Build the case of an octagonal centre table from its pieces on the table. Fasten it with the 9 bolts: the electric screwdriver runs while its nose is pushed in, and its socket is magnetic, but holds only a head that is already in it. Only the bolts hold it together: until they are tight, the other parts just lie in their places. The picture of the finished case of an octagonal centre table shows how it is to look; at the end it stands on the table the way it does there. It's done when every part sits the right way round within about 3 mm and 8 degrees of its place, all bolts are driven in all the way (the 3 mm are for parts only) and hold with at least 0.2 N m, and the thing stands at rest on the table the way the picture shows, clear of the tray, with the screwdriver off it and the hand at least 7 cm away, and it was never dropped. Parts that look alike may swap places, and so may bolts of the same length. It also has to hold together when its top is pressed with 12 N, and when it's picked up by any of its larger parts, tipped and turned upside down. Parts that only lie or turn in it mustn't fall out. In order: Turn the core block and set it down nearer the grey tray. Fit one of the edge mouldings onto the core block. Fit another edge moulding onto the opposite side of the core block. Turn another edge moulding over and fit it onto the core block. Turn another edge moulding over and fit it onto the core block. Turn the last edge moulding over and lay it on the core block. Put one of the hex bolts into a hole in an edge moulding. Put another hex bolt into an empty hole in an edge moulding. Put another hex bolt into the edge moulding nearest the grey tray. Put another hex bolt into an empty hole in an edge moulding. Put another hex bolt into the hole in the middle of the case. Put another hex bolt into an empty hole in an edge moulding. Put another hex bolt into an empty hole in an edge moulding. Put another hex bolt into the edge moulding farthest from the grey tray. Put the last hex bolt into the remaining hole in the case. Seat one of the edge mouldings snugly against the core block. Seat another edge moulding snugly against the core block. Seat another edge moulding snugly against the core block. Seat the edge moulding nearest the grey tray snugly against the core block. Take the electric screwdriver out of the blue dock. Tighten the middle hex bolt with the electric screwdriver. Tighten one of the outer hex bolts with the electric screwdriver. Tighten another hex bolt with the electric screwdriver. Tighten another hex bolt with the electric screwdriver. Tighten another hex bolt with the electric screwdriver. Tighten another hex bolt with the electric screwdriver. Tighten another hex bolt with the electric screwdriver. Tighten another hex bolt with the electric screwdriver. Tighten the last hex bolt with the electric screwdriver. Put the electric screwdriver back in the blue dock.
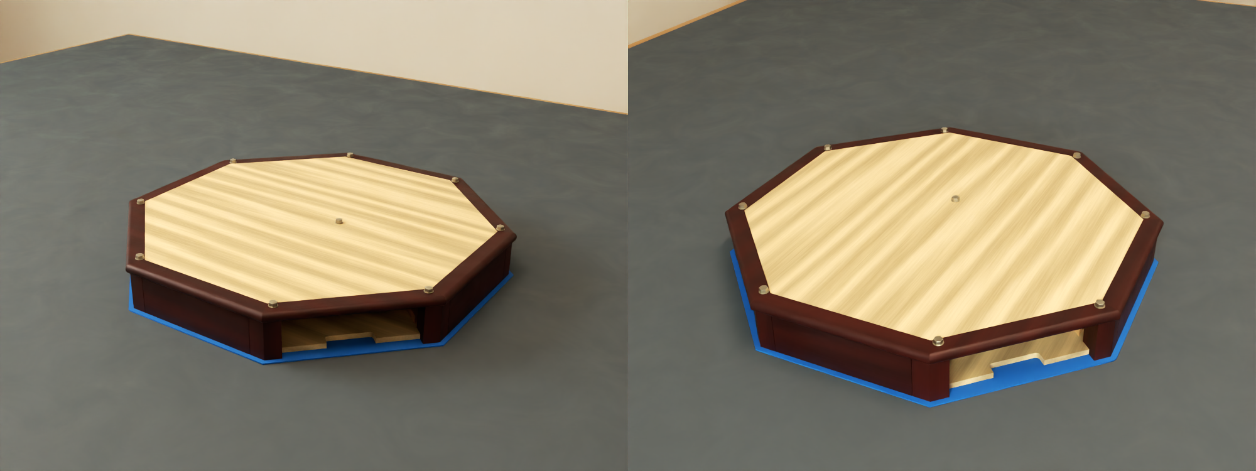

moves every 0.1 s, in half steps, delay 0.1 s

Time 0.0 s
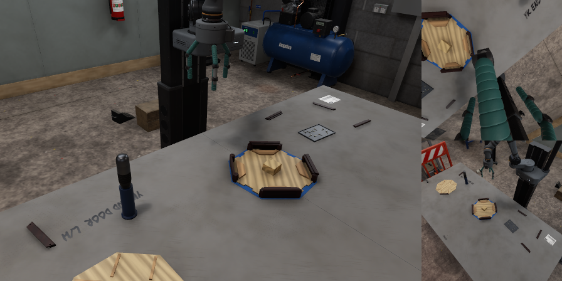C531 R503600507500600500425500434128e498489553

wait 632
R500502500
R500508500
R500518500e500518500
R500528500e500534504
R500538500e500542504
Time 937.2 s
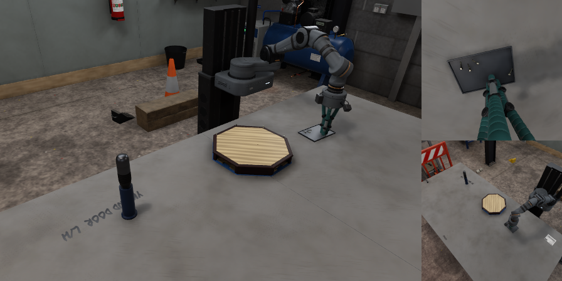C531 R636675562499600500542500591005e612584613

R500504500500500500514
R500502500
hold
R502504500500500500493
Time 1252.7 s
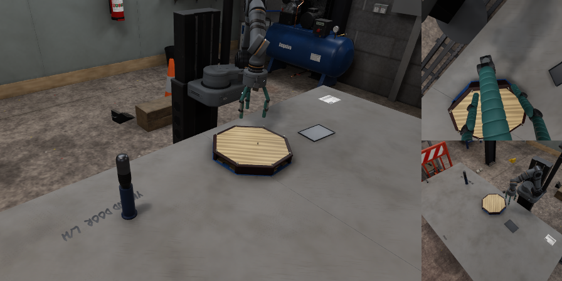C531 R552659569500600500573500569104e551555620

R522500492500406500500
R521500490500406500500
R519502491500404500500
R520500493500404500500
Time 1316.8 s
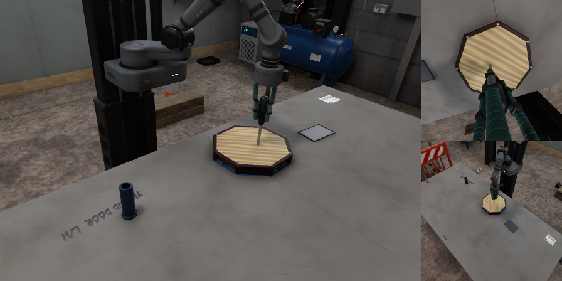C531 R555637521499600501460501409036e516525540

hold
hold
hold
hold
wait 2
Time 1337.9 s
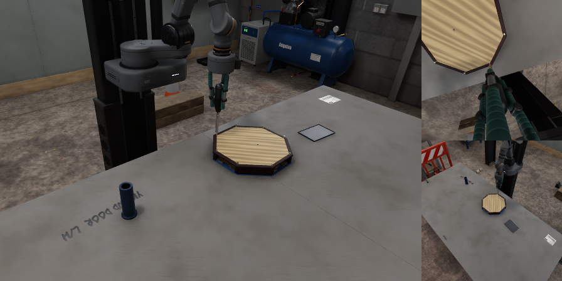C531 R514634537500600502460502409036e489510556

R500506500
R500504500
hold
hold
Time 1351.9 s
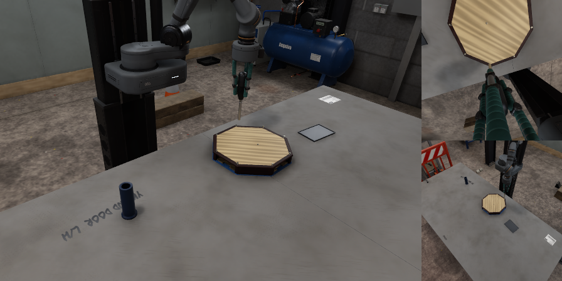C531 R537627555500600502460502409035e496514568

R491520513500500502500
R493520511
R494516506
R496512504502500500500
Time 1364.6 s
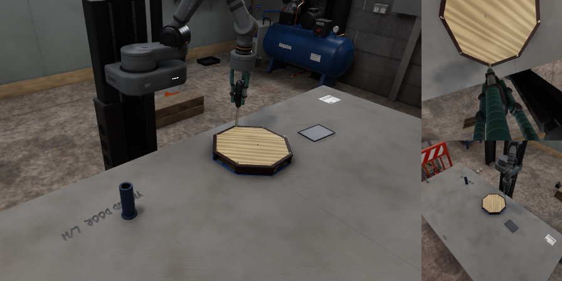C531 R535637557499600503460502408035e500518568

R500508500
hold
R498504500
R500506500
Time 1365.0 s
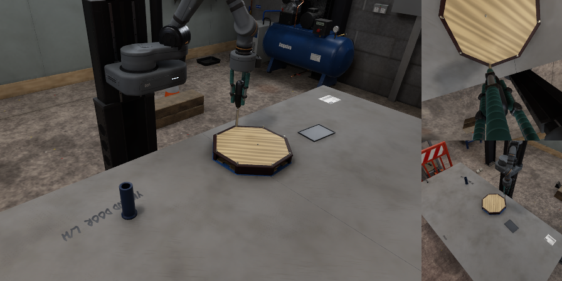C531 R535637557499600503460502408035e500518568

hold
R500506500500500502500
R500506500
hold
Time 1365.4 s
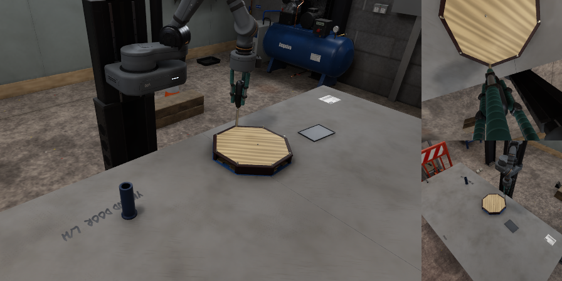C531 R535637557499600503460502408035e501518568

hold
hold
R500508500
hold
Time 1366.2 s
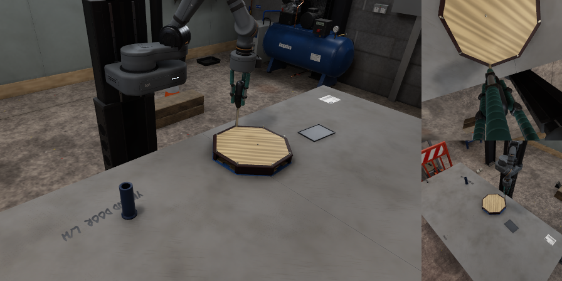C531 R535638557499600503460502408035e501519568

hold
R500508500
hold
hold
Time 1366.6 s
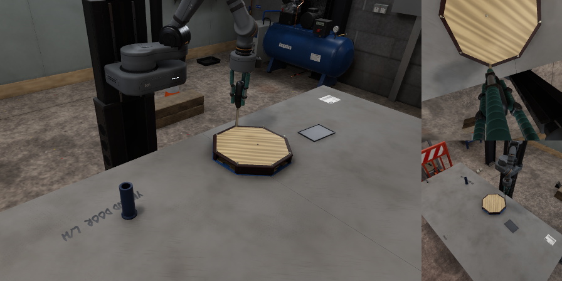C531 R536638557499600503460502408035e501519568

hold
hold
Re516484451
hold
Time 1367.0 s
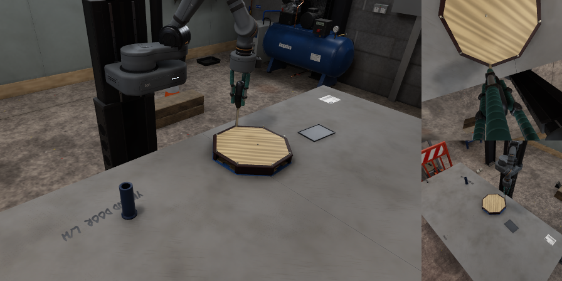C531 R536638557499600502460502409035e501519568

R498506496
R496502494
R498496498
R498488500
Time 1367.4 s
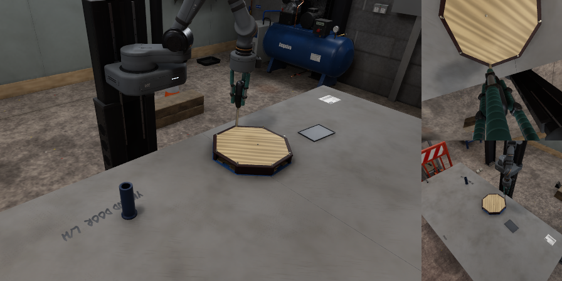C531 R535637557500600503460503409035e502516562

R500480500
R502464498
R508452497
R530458498
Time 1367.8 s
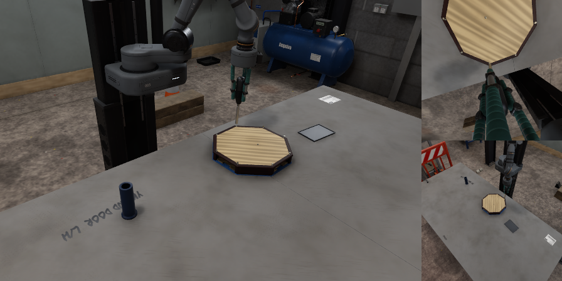C531 R536632557499600503460502409035e499515563

R554472494
R574486491
R585494490
R589498489
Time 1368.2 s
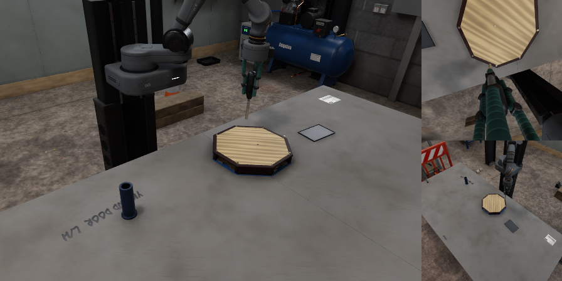C531 R548626556497600503460501409035e502516562

R585500490
R566504491
R540508495
R518506499
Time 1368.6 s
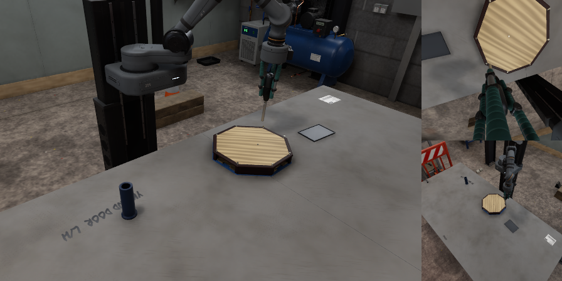C531 R564628554497600503459501409035e515523559

hold
hold
hold
hold
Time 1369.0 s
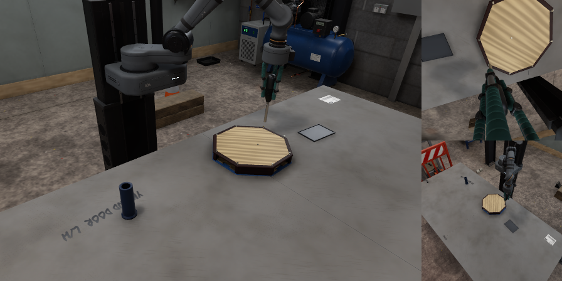C531 R566628553499600502460502409035e516525559

R500498500
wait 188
R498502502
R497510508
R497518512500500498500
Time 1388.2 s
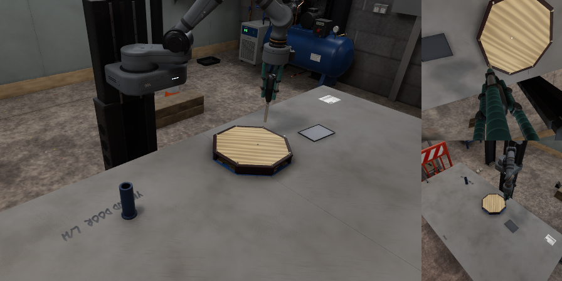C531 R566628554499600503460502409035e516525559

R497520514
R497518510
R498514506
R500508502
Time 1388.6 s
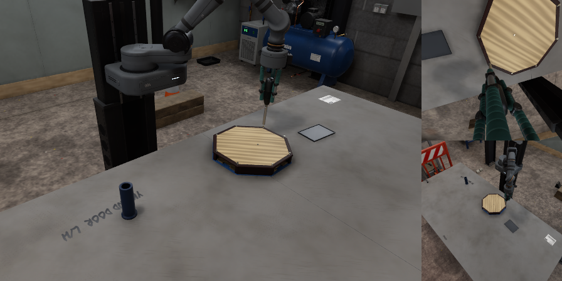C531 R565633556499600502460502408035e517525560

R500502500
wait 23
R500498500
hold
hold
hold
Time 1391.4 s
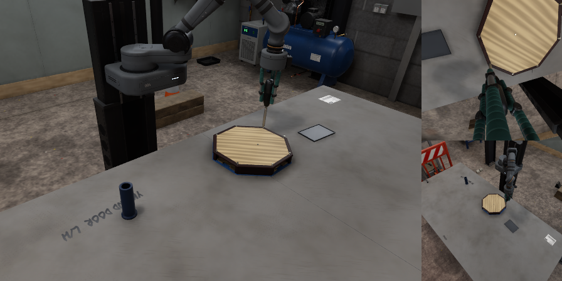C531 R565635556499600502460502409035e518526560

hold
R500498500
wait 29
R500502500
R500508500e498510502
R500510500
R500510500
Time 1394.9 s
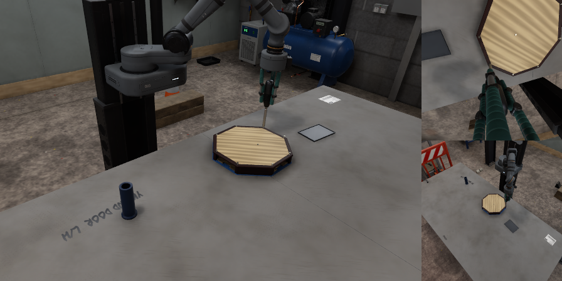C531 R565635556499600502460502408035e518527561

hold
hold
hold
R498504502
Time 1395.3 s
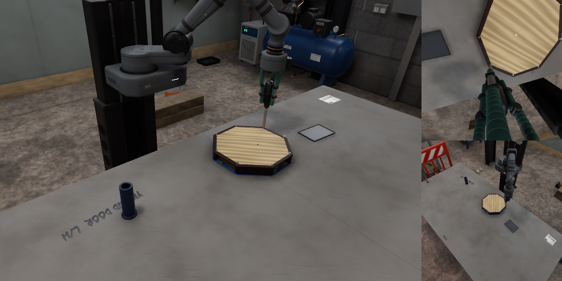C531 R565636556499600502460502409035e518528561

hold
hold
hold
hold
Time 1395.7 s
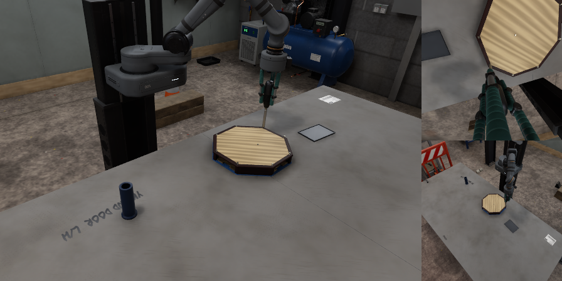C531 R565636556499600502460501409035e518528561

R500506502
R500508502
R500508502
R500508500
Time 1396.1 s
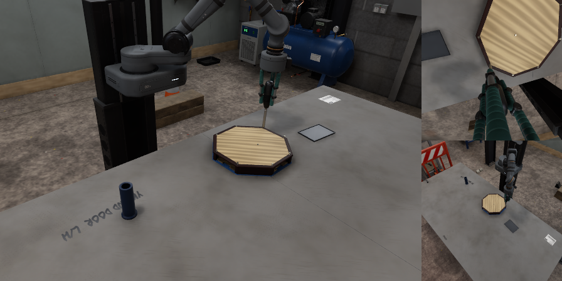C531 R565636556499600502460501409035e518528561

hold
R500508498
hold
R500506498
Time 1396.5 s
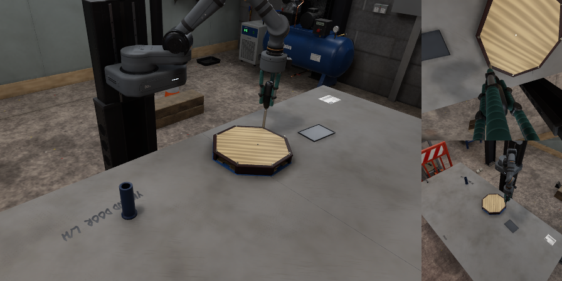C531 R565637556499600502460502409035e518528560

R500508498
hold
hold
hold
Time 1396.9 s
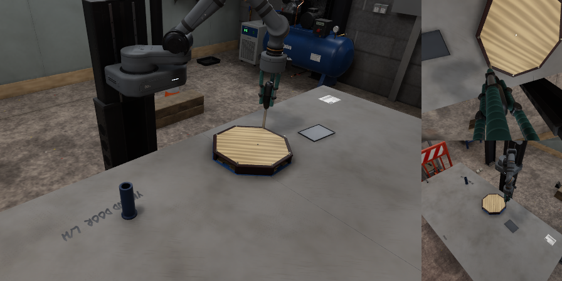C531 R565637556500600503460502409035e519528560

hold
R500508500
hold
hold
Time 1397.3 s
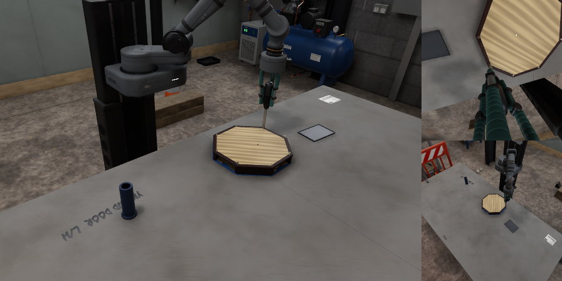C531 R565637556500600503460502409035e519528560

R500508500
R498508500
R498508498
hold
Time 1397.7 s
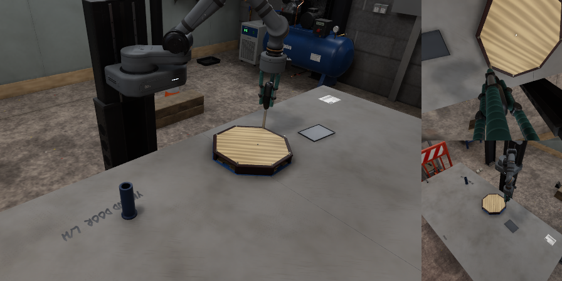C531 R565637556500600503460502409035e519528560

R502508498
hold
hold
R500508500
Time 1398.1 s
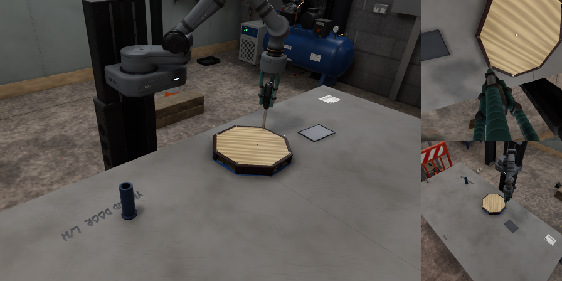C531 R565637556499600503460502409035e519528560

hold
hold
R498508500
hold
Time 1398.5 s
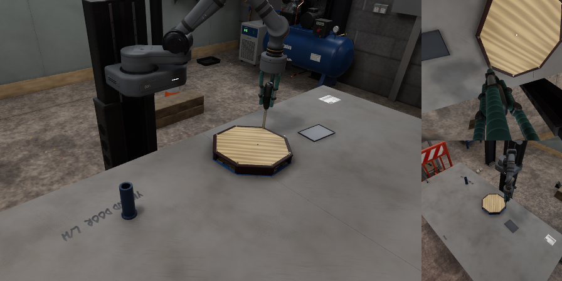C531 R565638556500600503460502409035e519528560

hold
R500508498
hold
hold
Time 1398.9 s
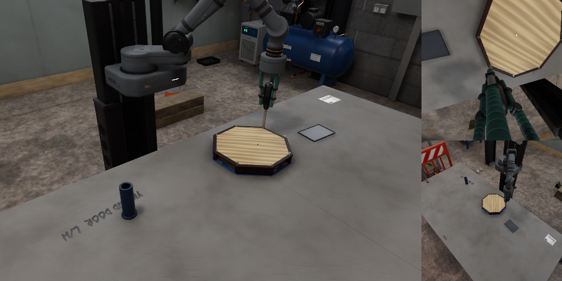C531 R565638556500600503460503409035e519528560

R500508500
hold
hold
hold
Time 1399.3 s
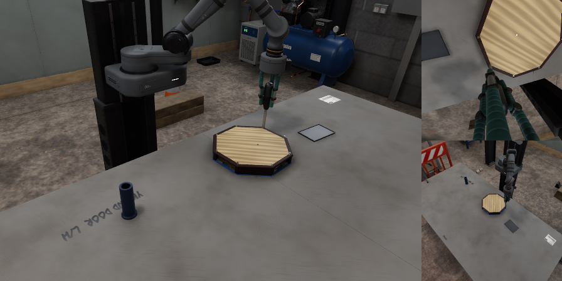C531 R565638556500600503460502409035e519528560

hold
R500508500
hold
R500508498
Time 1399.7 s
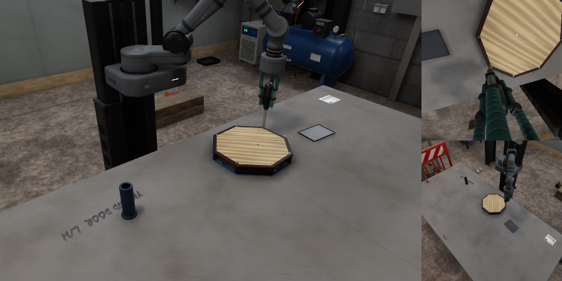C531 R565638556500600503460502408035e519528560

hold
hold
R500508500
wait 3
Re500504466
hold
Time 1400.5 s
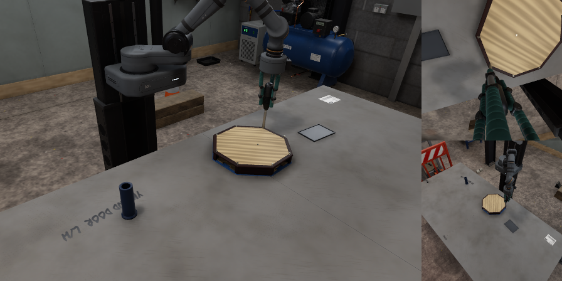C531 R565638556500600503460502409035e519528560

hold
R500502496
R500488500e504482500
R500472500e504464502
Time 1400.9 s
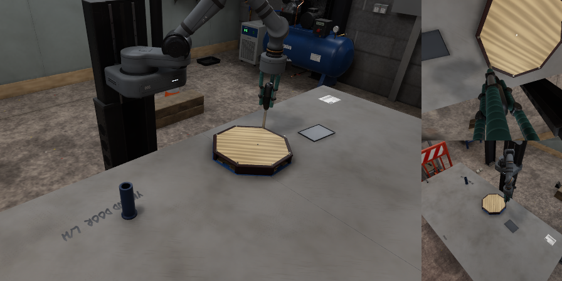C531 R565638555500600503460503409035e518528555

R500460498e504456502
R498460498e500462500
R500476502
R500492502
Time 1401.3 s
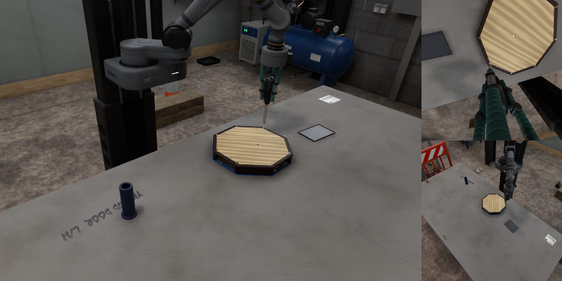C531 R565630555499600503460502409035e519520556

hold
hold
hold
hold
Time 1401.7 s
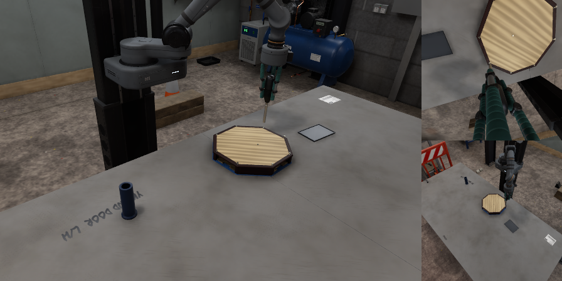C531 R565630556499600502460502409035e519520556

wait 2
R502496498
R511486487
R524478474
R547484450
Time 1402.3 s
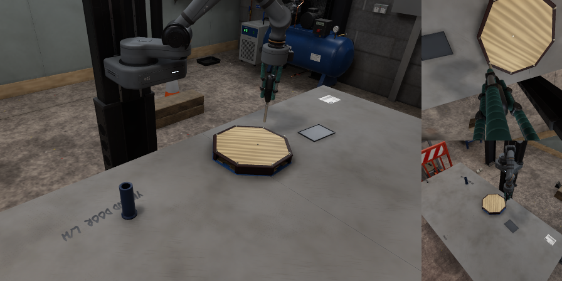C531 R566629555499600502460502409035e519520555

R563494431
R571500425
R567502429
R547508450
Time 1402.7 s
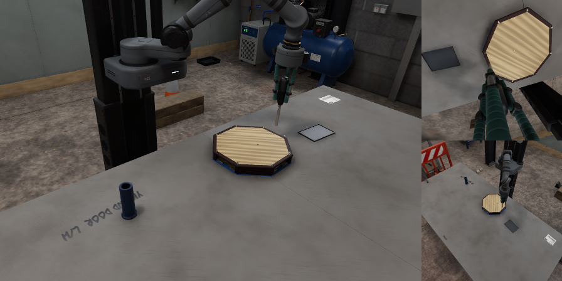C531 R578627541498600503460502409035e526528547

R526512474498500496500
R513506491
hold
hold
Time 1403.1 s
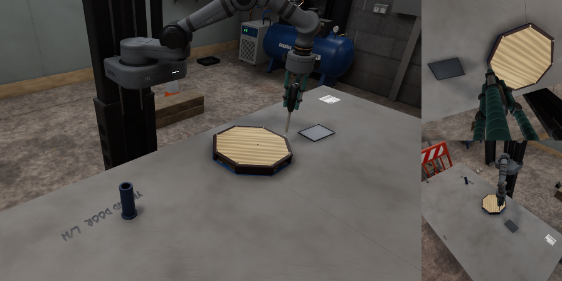C531 R585629534499600502460502409035e531536543

R498498500
hold
R500498500
hold
hold
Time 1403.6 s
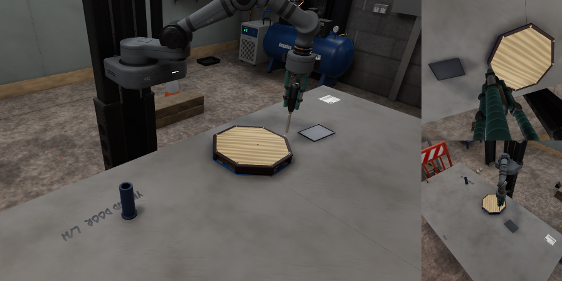C531 R585629534499600502460502409035e531535543

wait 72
R498506504
R497514508
R497516510
R497514508
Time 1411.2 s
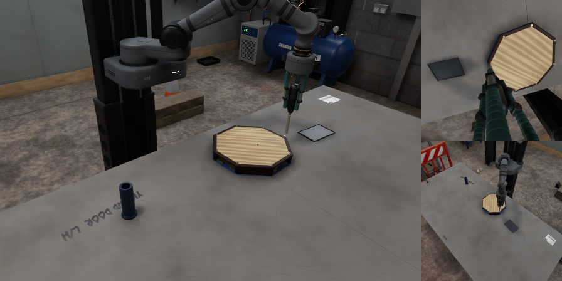C531 R585631535499600502460502409035e531536543

R496512506
R498508502
R500502500
R500500500
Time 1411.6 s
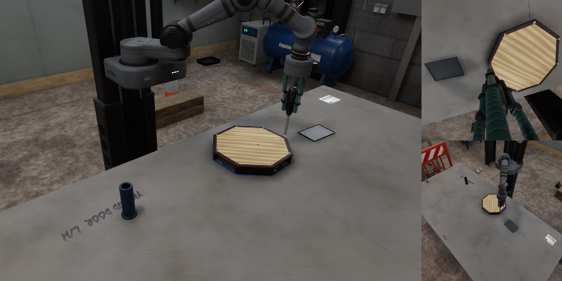C531 R585634536499600502460502409035e532536544

hold
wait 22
R498498498
hold
hold
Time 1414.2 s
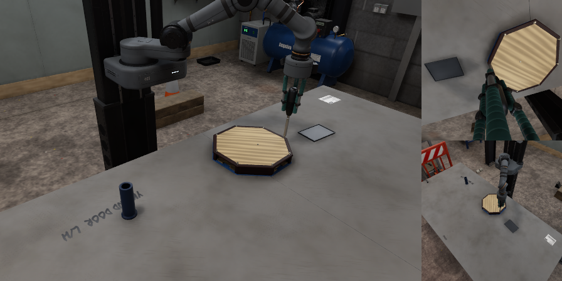C531 R584634536499600502460502409035e532536544

hold
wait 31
R498502500
R498506500
R500508500
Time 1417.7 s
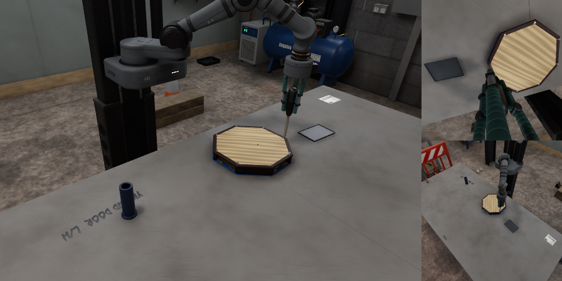C531 R584635536499600502460502409035e532536544

R500508500
hold
hold
hold
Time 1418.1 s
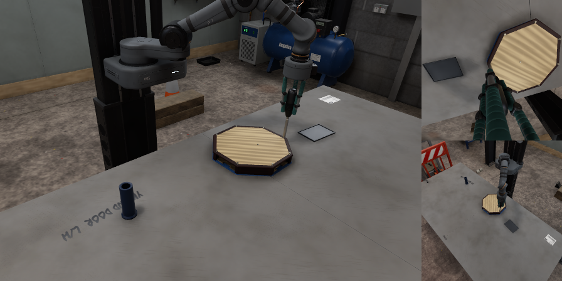C531 R584636536499600502460502409035e532537544

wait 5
R502506500
R502508500
R500508500
R500508500
R500508500
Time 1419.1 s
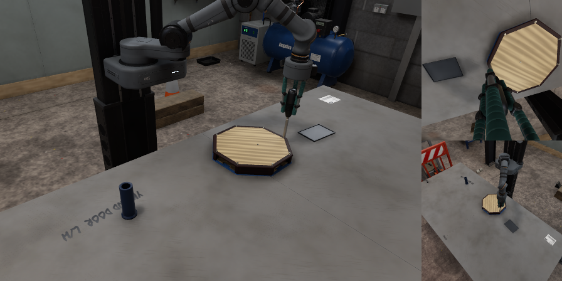C531 R584636536499600502460502409035e532537544

hold
R500508500
R498508500
R498508498
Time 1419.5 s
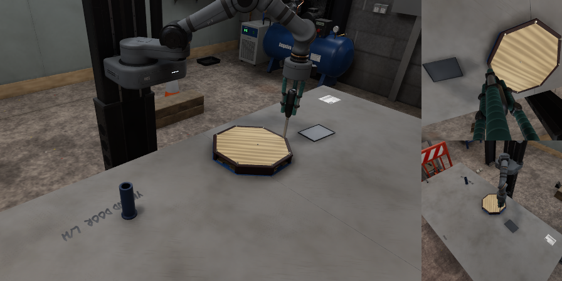C531 R584636536499600502460502408035e532537544

hold
R500510498
hold
hold
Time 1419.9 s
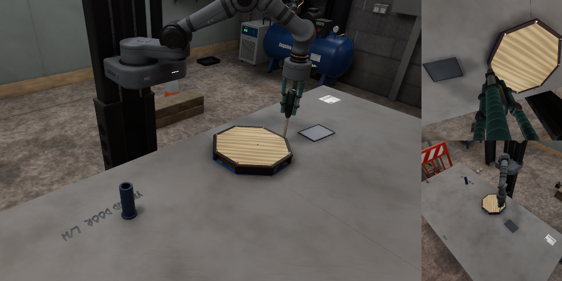C531 R584637536500600502460502408035e532537543

R500508500
hold
R500510500
hold
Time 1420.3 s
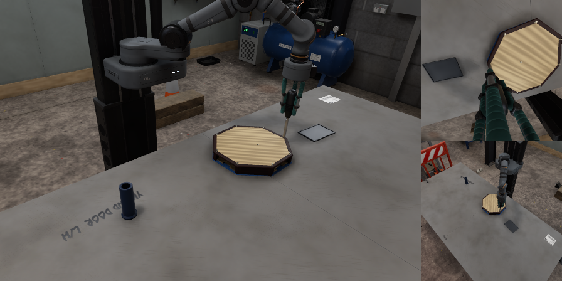C531 R584637536500600502460502408035e532537543

R498508500
hold
R500508498
R500510498
